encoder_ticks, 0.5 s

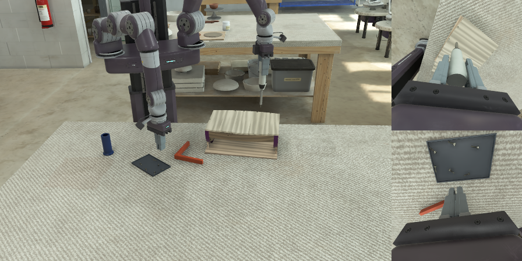R joints -24 73 0 102 3 7 -106, 401 -35 80, -2 0 -100, -80 -60 2, 4. L joints 45 13 33 98 0 36 -139, 316 445 325, 0 -1 -100, 100 -5 0, 34. Torso joints 844. Base. Camera 1728 -164 841, -87 18 -46, 23 97 -4
1776,2876,2043,3205,2087,2129,843,4,2564,2196,2419,3167,2052,2459,468,34,844,0,0,2048

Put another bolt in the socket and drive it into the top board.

1811,2946,2019,3077,2113,2317,429,7,2606,2260,2408,3105,2050,2466,413,24,844,0,0,2048
